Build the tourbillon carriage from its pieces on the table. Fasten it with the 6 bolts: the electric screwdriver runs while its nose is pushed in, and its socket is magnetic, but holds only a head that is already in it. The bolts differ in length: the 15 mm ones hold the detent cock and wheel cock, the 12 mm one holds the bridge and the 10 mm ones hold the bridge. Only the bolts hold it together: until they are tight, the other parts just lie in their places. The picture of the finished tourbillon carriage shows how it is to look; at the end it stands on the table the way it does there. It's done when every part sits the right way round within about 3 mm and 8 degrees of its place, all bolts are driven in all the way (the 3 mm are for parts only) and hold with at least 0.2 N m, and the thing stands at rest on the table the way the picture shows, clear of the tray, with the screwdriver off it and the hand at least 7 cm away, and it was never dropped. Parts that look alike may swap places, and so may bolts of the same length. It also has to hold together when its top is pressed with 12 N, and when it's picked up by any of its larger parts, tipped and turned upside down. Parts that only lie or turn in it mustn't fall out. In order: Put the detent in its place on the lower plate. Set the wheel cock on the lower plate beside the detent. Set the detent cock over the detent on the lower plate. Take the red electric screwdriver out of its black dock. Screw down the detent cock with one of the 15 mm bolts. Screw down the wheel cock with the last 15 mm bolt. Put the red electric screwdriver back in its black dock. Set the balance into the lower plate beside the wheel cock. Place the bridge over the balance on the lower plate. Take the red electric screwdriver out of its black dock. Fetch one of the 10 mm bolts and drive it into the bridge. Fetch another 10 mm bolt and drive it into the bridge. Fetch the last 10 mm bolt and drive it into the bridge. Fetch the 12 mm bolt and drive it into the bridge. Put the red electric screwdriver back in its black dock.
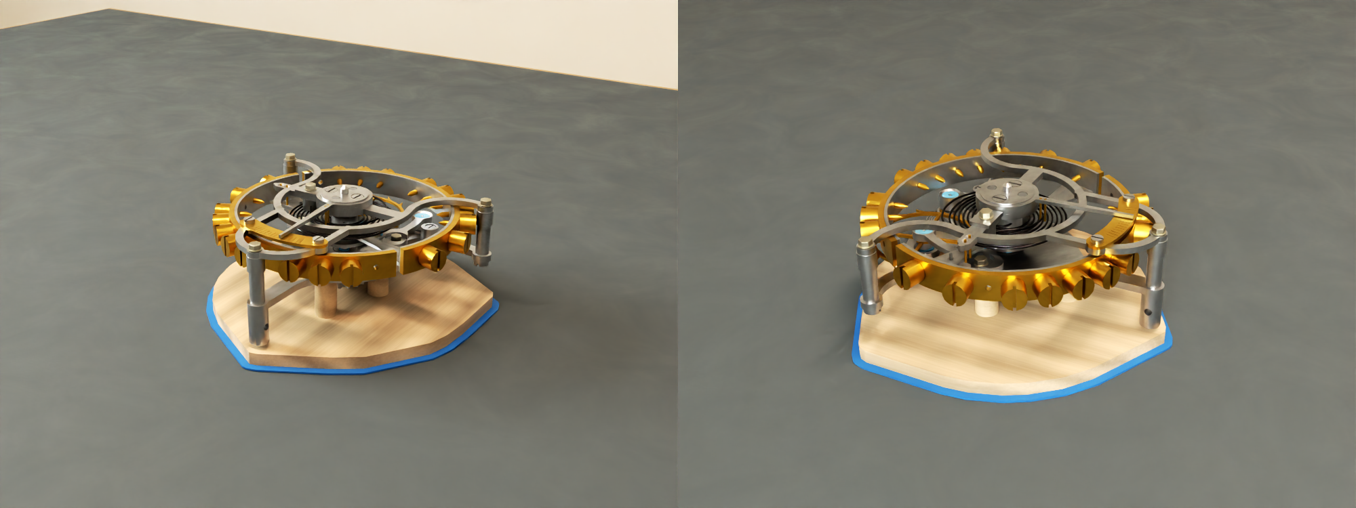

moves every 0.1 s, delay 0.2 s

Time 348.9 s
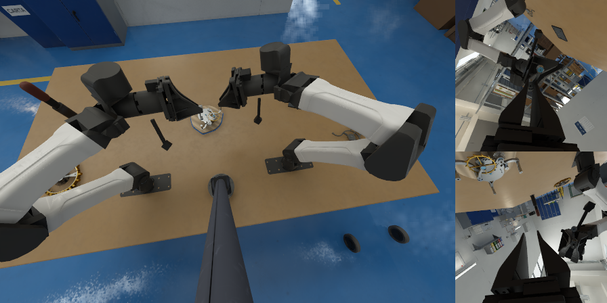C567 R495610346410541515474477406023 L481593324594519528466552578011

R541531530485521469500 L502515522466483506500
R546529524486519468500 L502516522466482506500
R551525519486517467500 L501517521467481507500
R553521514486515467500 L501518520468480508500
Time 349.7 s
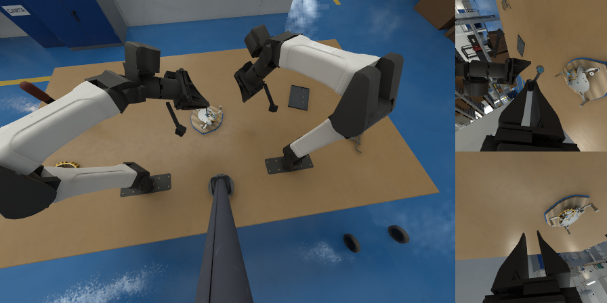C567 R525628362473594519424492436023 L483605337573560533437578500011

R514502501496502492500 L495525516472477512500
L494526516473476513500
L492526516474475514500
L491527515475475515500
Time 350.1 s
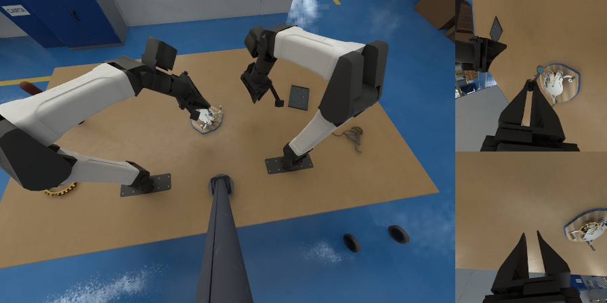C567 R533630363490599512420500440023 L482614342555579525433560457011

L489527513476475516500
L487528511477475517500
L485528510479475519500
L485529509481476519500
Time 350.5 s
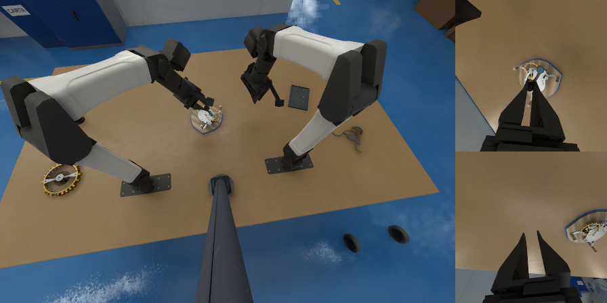C567 R533630363490599512420500440023 L479624347533594512442530424011

L486529508484479517500
L488529505488484514500
L492527503492490509500
L495523503495494505500
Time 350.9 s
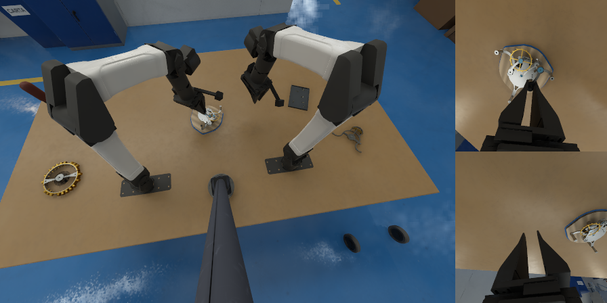C567 R533630363490599512420500440023 L474634349511599497461501408011

L498517502
L500513500
L500508500500499501500
hold
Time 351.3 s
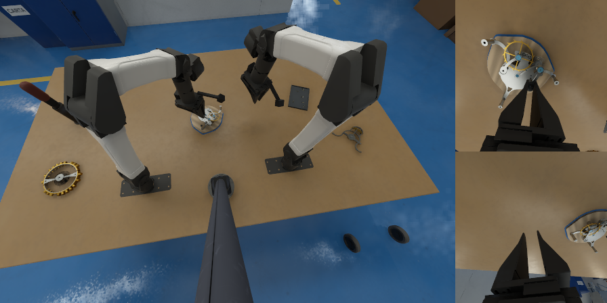C567 R533630363490599512420500440023 L473641350505600492467494406011

hold
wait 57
L499503500
L500505499499501501500
L500506499
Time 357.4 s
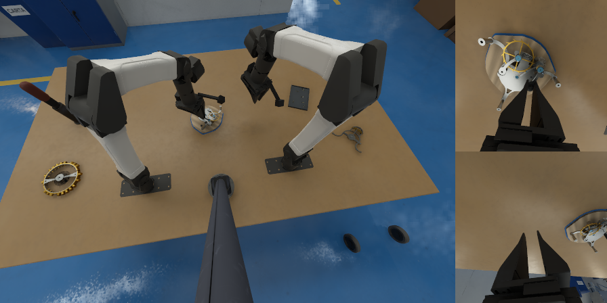C567 R533630363490599512420500440023 L472642350505600492468494405011

L499506500
L501505499500501500500
L500506500
L500507500
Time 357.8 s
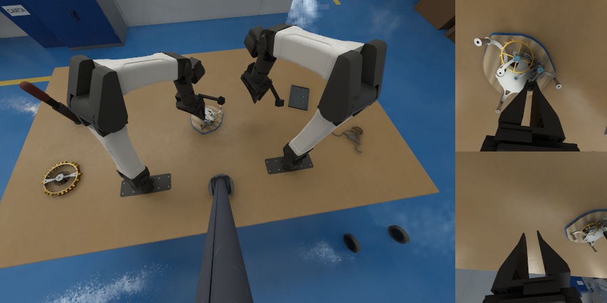C567 R533630363490599512420500440023 L472643350504600491467493406011

L501507499
L500507500
L499506500
L498506500500501502500
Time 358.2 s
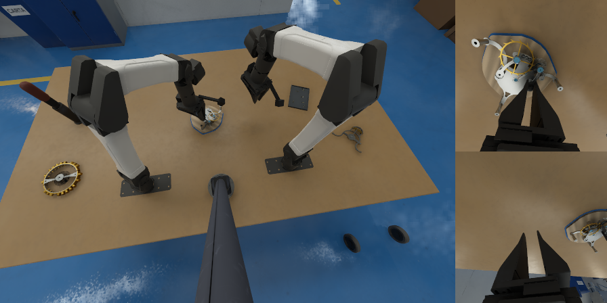C567 R533630363490599512420500440023 L473645350504600491467493406011

L498508498
L496508499499500503500
hold
hold
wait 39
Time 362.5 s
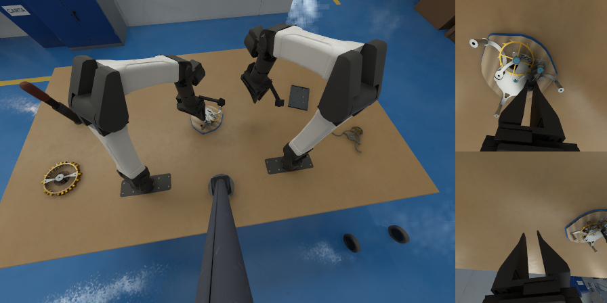C567 R533630363490599512420500440023 L472645350504600492467493406011

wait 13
L497507499
L498504500500500501500
L499501501500500500514
L501500501500500500510
hold
hold
L501500505
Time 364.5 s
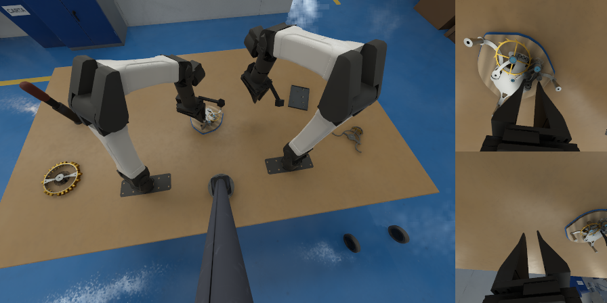C567 R533630363490599512420500440023 L472645349504599490467492406021

L502498505
L502495504
L501489504
L502484503
L500480503
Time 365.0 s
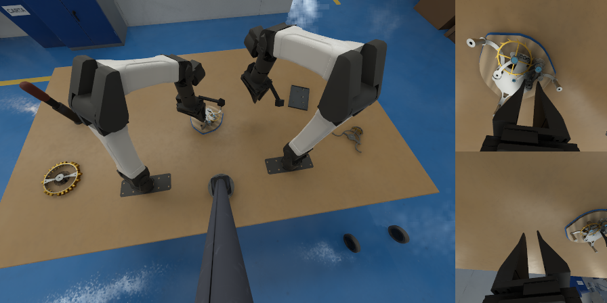C567 R533630363490599512420500440023 L472644349504599490467492406021

L500479502
L500482501
L500486501
hold
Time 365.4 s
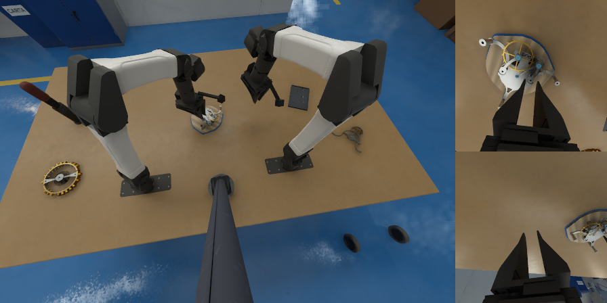C567 R533630363490599512420500440023 L472639350504599491467493406021

L499495501
hold
hold
hold
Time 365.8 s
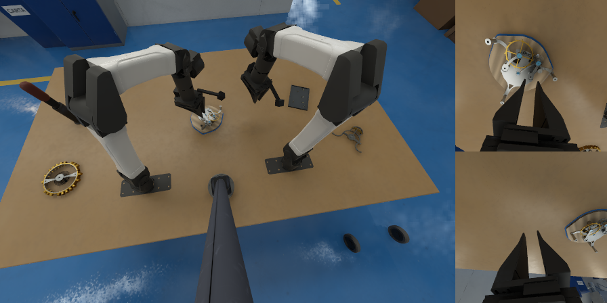C567 R533630363490599512420500440023 L472637350504599491467493406021

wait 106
L499495501
L497492502501500500500
L492487504503501499537
L483481507505502498500
L471475511507502497500
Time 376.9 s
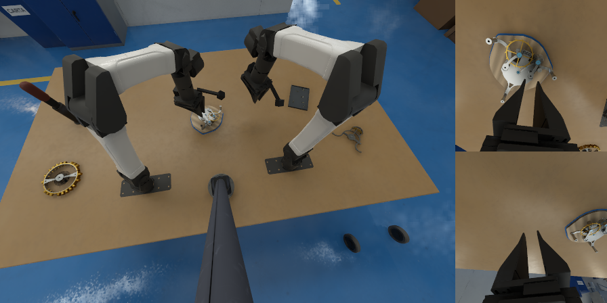C567 R533630363490599512420500440023 L471635350504600492467493406021

L458469513509503497500
L448467512512504498500
L443466509513505499500
L440469504513506500500
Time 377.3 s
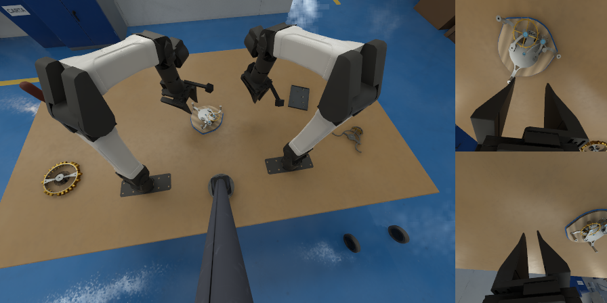C567 R533630363490599512420500440023 L459626355508600502464504407058

L438472503513506501500
L436476503513506503500
L435479506514505505500
L434482509514505507500
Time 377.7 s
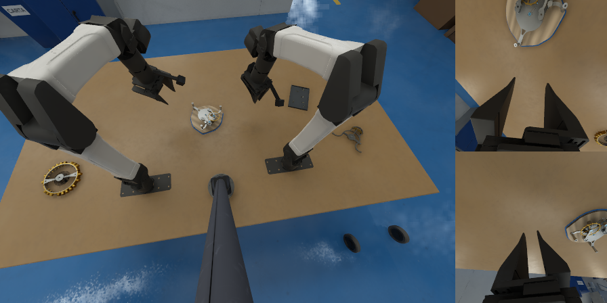C567 R533630363490599512420500440023 L438616357508598517458519411058

L432484509514505509500
L430485508513505511500
L430483506513504512500
L431482503512504513500
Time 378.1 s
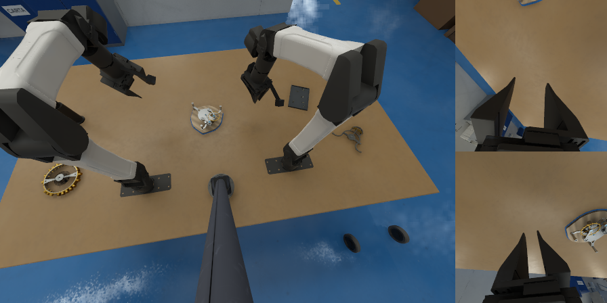C567 R533630363490599512420500440023 L415611360500595533451528418058

L430482499511503515500
L429484496509503516500
L430486495507503516500
L430489494506502516500
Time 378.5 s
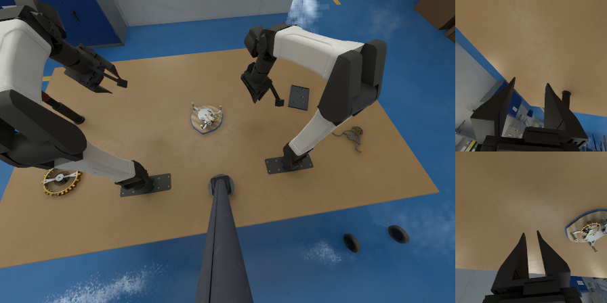C567 R533630363490599512420500440023 L391606361487589544443529423058

L430493495505501516500
L429497495503501516500
L429499495502501516500
L430500492501501516500
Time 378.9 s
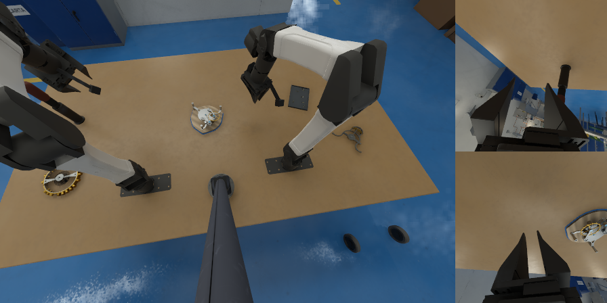C567 R533630363490599512420500440023 L367603359471582549437522426058

L431499488500500516500
L434498486499500515500
L438499486499500514500
L447502489499500512500
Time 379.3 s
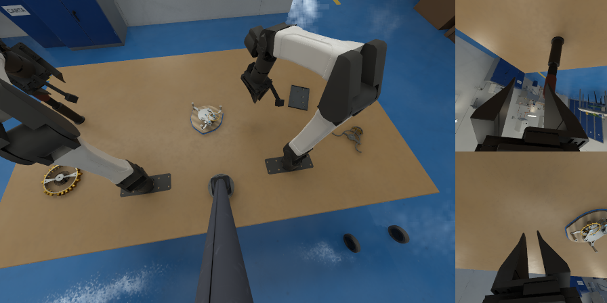C567 R533630363490599512420500440023 L344603355456575549433509426058

L458506494499499509500
L470508500
L480508503
L488506504
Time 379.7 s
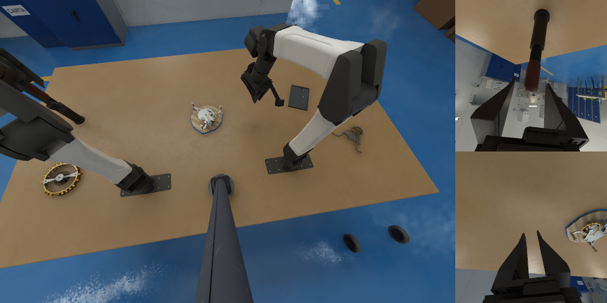C567 R533630363490599512420500440023 L329605353447570548433501426058

L493503503500500501500
hold
hold
hold
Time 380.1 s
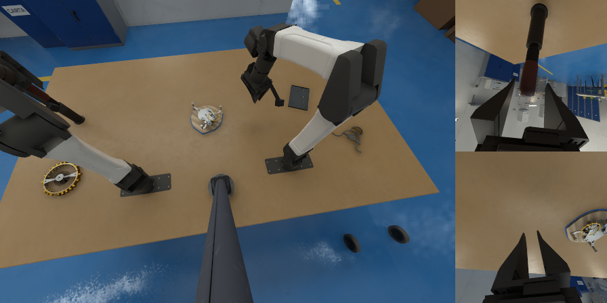C567 R533630363490599512420500440023 L326607354447570548433500425058

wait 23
L497501503
L497503506500501501500
L494507509501501500500
L491511513
L489513514
L489513514
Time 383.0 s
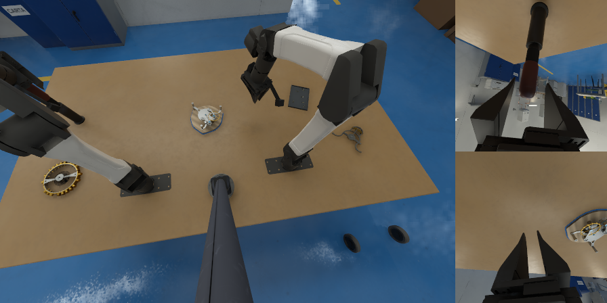C567 R533630363490599512420500440023 L325608355447570548433501426058

L491510510
L492507507501500501500
L494504505
hold
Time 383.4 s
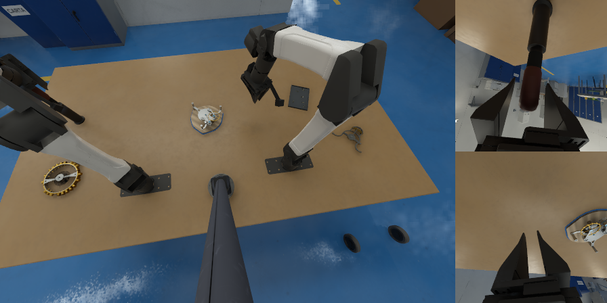C567 R533630363490599512420500440023 L322613359448570548433501426058

L499501503
hold
L499501502500500500460
L499501502500500500460
L500501502500500500460
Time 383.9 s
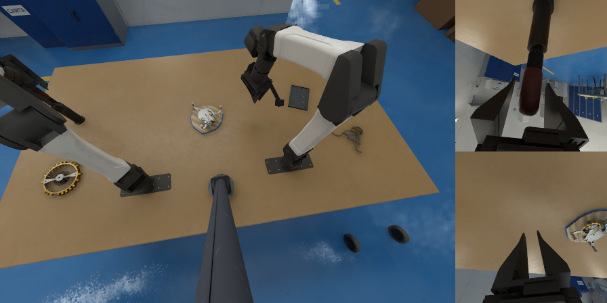C567 R533630363490599512420500440023 L321613359447570549433501426058

L499500501500500500490
L499501501500500500490
L499501501501500500490
hold
L500501503500500500500
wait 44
R503500503500499499488 L498494503502500501500
R506501508499499499500 L494480505505500505500
R513501516499498498500 L493467508506500507500
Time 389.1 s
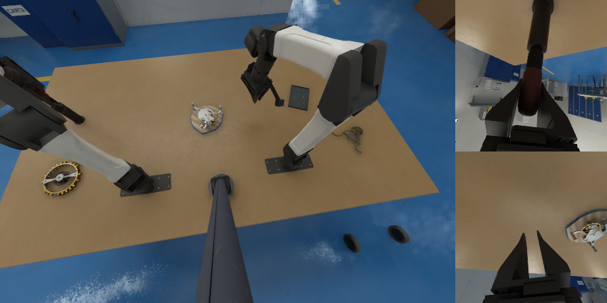C567 R533630363490599512420500440023 L321613359447570549433501426035

R522501527498496496500 L493457508
R531502535498494495500 L491448507
R540503541497493495500 L492443507
R547505542496493495500 L493440506
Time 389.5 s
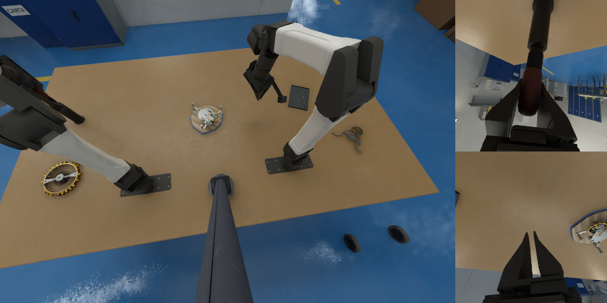C567 R538630369493599511422501438011 L321609359447570548433500426035

R552508542495493495500 L494440506
R555511539495492496500 L495442506
R557513536494492497500 L497444506
R559514531494492497500 L500448508506501506500
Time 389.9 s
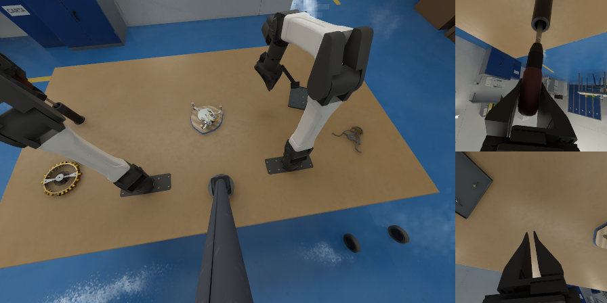C567 R554632384498600506427503432011 L320596360446569549433500426035

R561516528494493498500 L507452515507503506500
R561518523494493498500 L518458526508505506500
R557520519495493499500 L530464537509508505500
R548521514496494499500 L541468545510510505500
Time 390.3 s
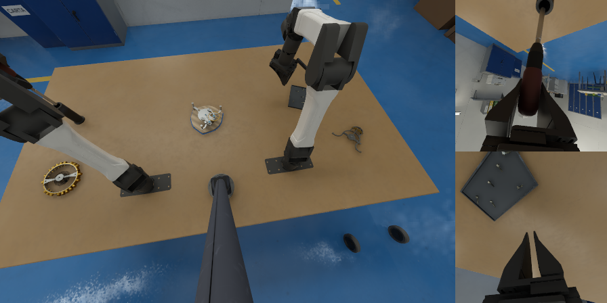C567 R574636394501600499434500425011 L323585362447569550431501427035

R537522510497496500500 L547472547510510505500
R525520506497497500500 L553475546511511505500
R514516504 L557474544512511504500
R506511503 L560473540512511504500
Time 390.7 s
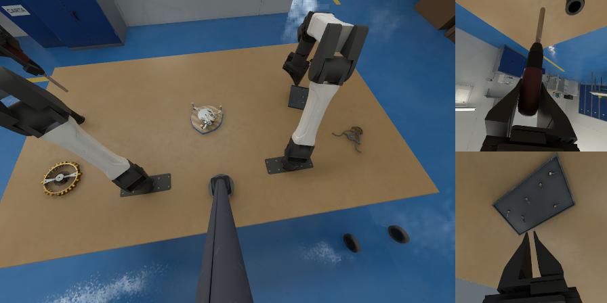C567 R589643399502600495439497421011 L338582375454567559424504435035

L562472538513511504500
R502503501 L563472534513511503500
L564475530513511502500
L564477526513511502500
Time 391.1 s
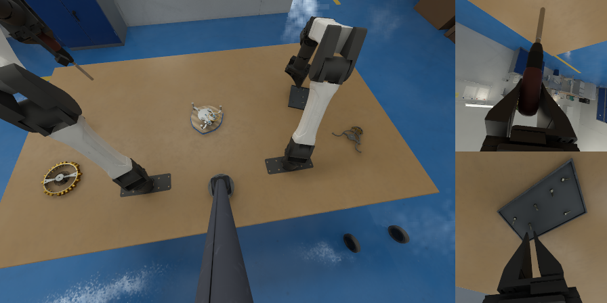C567 R591646400502600494439496421011 L359581387464564568416509447035

L564479523513511501500
L565478519513511500500
L567477515513511500500
L568476511514512499500
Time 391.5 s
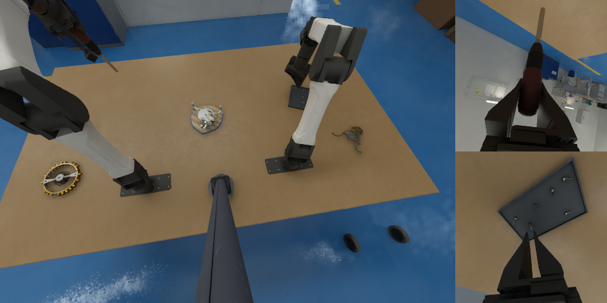C567 R591646400502600494439496421011 L382581395476561575409513460035

L569476508514512498500
L567476505514511497500
L568476502514511497500
L570477498513512496500
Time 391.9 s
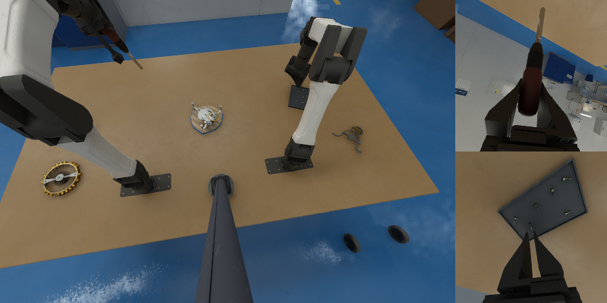C567 R591646400502600494439496421011 L406582396489558581405518474035

L572477494513512495500
L571477490513512494500
L570478485513512494500
L568479481513512493500
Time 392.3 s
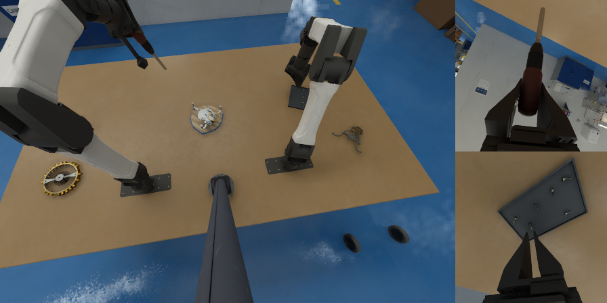C567 R591646400502600494439496421011 L430583393504555583403524489035

L567480477513512492500
L566480474513513491500
L563480470512513490500
L560480467511513489500
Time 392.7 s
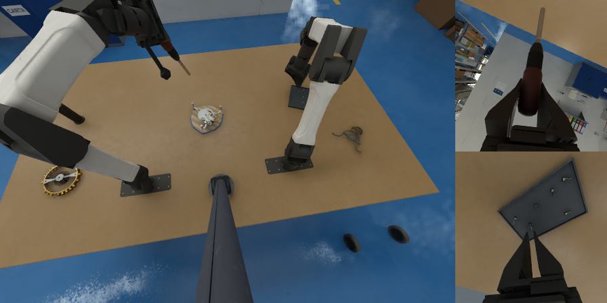C567 R591646400502600494439496421011 L453585384520552583404529505035

L558481464511512489500
L555483461510512488500
L553483458510513487500
L549483457509513487500
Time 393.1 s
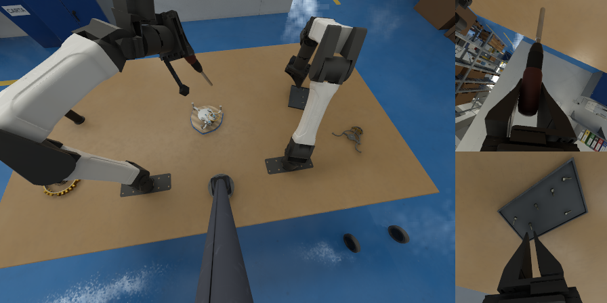C567 R591646400502600494439496421011 L472587371537548580409535521035

L544483459509512487500
L537482465508510488500
L529480475508507488500
L521477485508504489500
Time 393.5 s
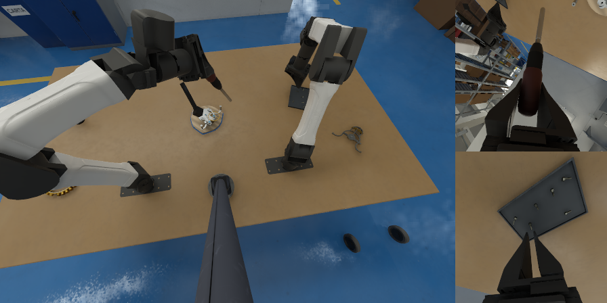C567 R591646400502600494439496421011 L488591354553544572416542536035

hold
hold
hold
hold
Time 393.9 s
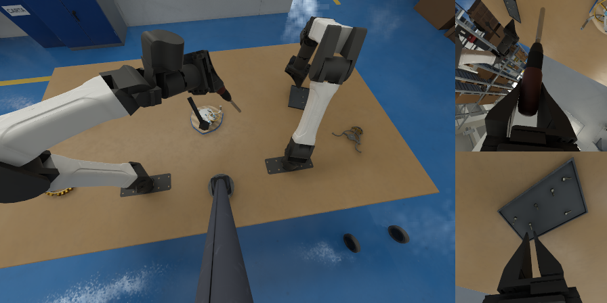C567 R591646400502600494439496421011 L493593347558543569420544540035

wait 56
R500504500
R499508500499498500500
R499512501499497500500
R499516501499496500500
R499517501
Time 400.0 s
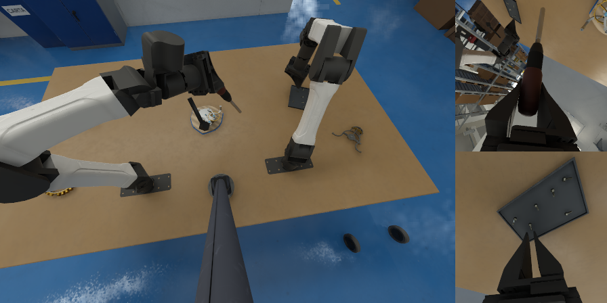C567 R591648400502600493440496420011 L493593347558543569420544541035

R499516500
R499513500
R500510500
R500507500
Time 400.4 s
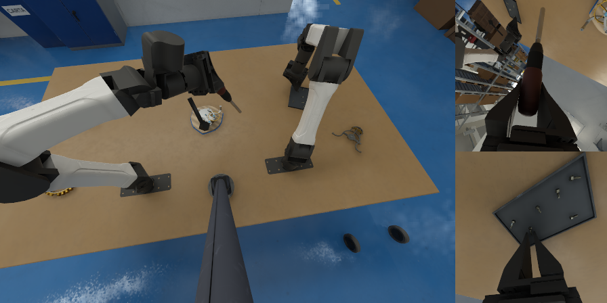C567 R591653400502600493442496419011 L493593347558543569420544540035

R499505499
R500504499499499500489
hold
hold
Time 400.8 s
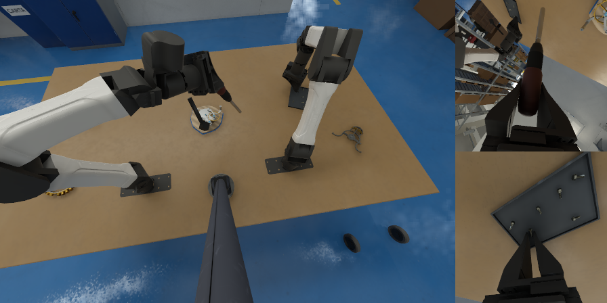C567 R591653400502600494442496419002 L493593347558543569420544540035

hold
hold
hold
hold
R499505499
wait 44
R499502499
R499498500
R498491499499500500500
R496484498500502500500
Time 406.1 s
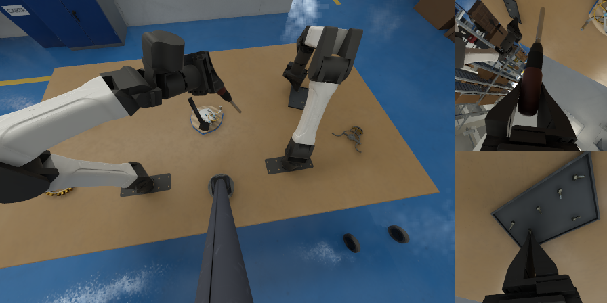C567 R591653400502600493442496418001 L493593347558543569420544540035

R489480494499507502500
R481479488499513504500
R470480480498521507500
R460483474497527508500
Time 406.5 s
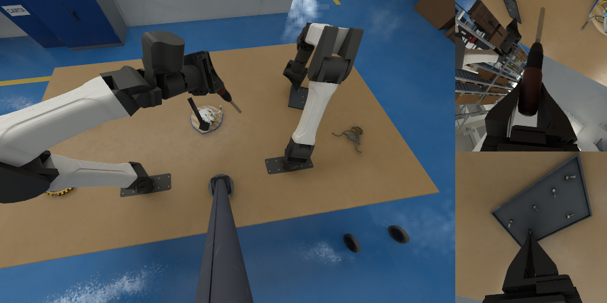C567 R589649398500600491439493421001 L493593347558543569420544540035

R453487468494532510500
R449490465491535510500
R449491465488536510500
R450491466486535509500
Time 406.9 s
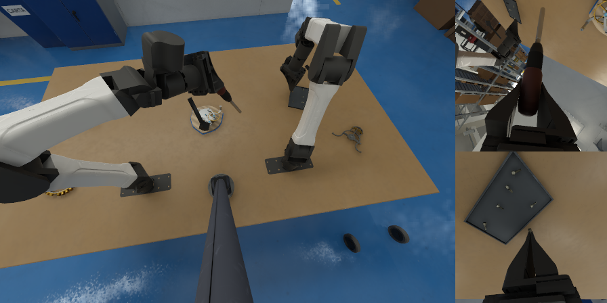C567 R575644389487598489418483445001 L493593347558543569420544540035

R451491467485535509500
R452490468484535508500
R453490468482534507500
R454490469481533506500
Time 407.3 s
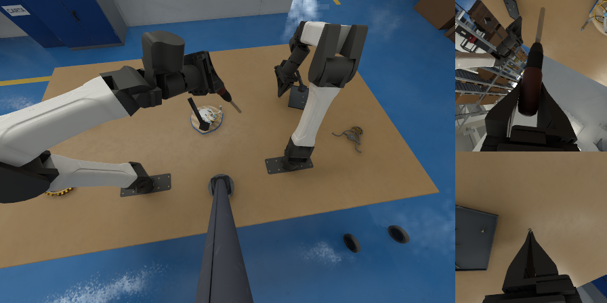C567 R558642378470594482406467488001 L493593347558543569420544540035

R456490470479532506500
R458490472478531505500
R461490473477531504500
R462491474476530503500
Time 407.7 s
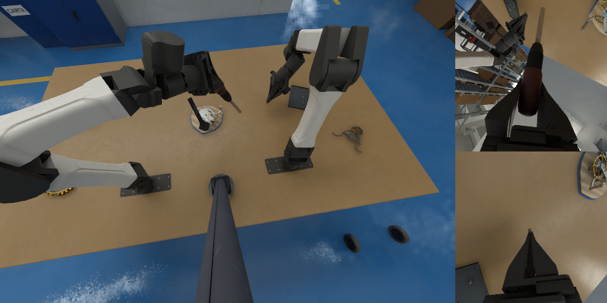C567 R542639367454586476413463533001 L493593347558543569420544540035

R465493476474529503500
R468495478473528503500
R472496479472527502500
R475497478472526501500
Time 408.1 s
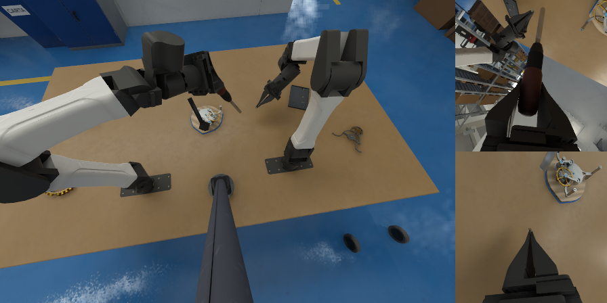C567 R530636359442576471433476570001 L493593347558543569420544540035

R478497480473524501500
R480497482475521501500
R483495486480516500500
R487494490485511500500
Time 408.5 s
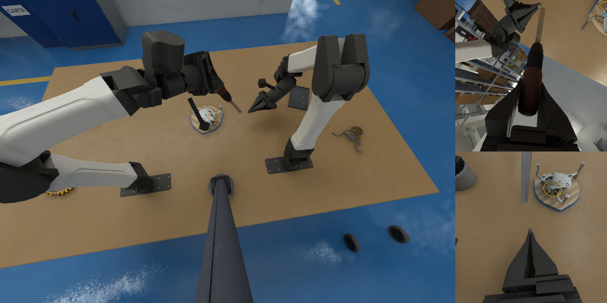C567 R521636352431564467458502591001 L493593347558543569420544540035

R491493494
R494494497496503500500
hold
R498497499
